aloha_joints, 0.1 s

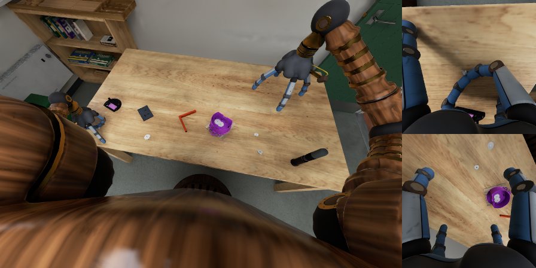R joints 52 71 -70 114 79 -115 -34, 623 -265 330, 0 0 -100, 0 100 0, 195, tips 0 -110 179, 109 0 179, 0 109 179, -109 0 179. L joints 104 50 -81 84 49 -93 -71, 400 788 2, 0 0 -100, -69 72 0, 0, tips 0 8 162, 137 0 165, 0 -9 162, -137 0 165. Torso joints 358. Base. Camera 95 13 820, 42 8 -90, 18 -98 0
[1.822, 0.870, -1.417, 1.470, 0.857, -1.617, -1.237, 0.00, 0.000, 0.008, 0.162, 0.137, 0.000, 0.165, 0.000, -0.009, 0.162, -0.137, 0.000, 0.165, 0.907, 1.239, -1.216, 1.981, 1.384, -2.016, -0.600, 1.00, 0.000, -0.110, 0.179, 0.109, 0.000, 0.179, 0.000, 0.109, 0.179, -0.109, 0.000, 0.179, 0.358, 0.000, 0.000, 0.000]

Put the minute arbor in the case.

[1.823, 0.878, -1.409, 1.484, 0.865, -1.633, -1.233, 0.00, 0.000, 0.004, 0.159, 0.132, 0.000, 0.168, 0.000, -0.003, 0.158, -0.132, 0.000, 0.168, 0.908, 1.239, -1.215, 1.983, 1.383, -2.015, -0.600, 1.00, 0.000, -0.110, 0.179, 0.109, 0.000, 0.179, 0.000, 0.109, 0.179, -0.109, 0.000, 0.179, 0.358, 0.000, 0.000, -0.001]
